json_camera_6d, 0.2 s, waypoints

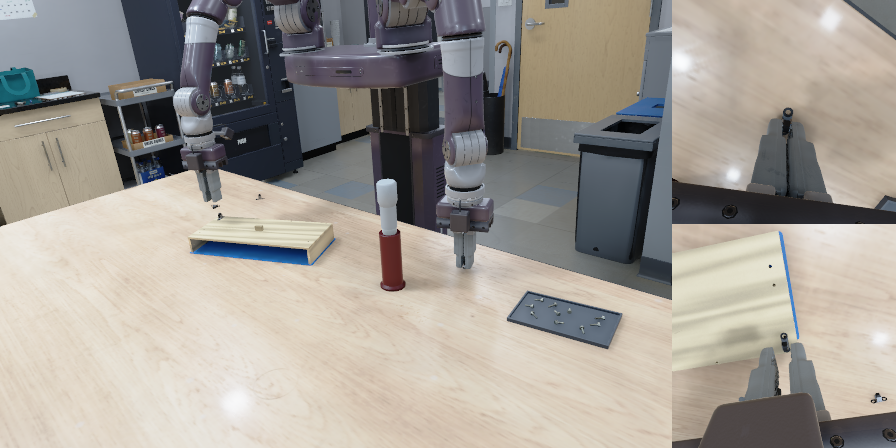R -298 -68 1224, 11 91 39, -92 -6 38, 14. L 249 69 979, 10 92 39, 88 10 -46, 6. Base. Camera 487, -10 -92 -39
{"right": {"position": [-0.298, -0.068, 1.224], "rotation": [-0.374, 0.401, -0.836, -0.921, -0.058, 0.384], "gripper": 0.014}, "left": {"position": [0.249, 0.069, 0.979], "rotation": [0.455, -0.390, 0.801, 0.885, 0.096, -0.456], "gripper": 0.006}, "base": [0.000, 0.000, 0.000]}

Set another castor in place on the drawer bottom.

{"right": {"position": [-0.298, -0.068, 1.224], "rotation": [-0.374, 0.400, -0.836, -0.921, -0.057, 0.385], "gripper": 0.014}, "left": {"position": [0.247, 0.057, 0.973], "rotation": [0.455, -0.390, 0.801, 0.885, 0.096, -0.456], "gripper": 0.004}, "base": [0.000, 0.000, 0.000]}
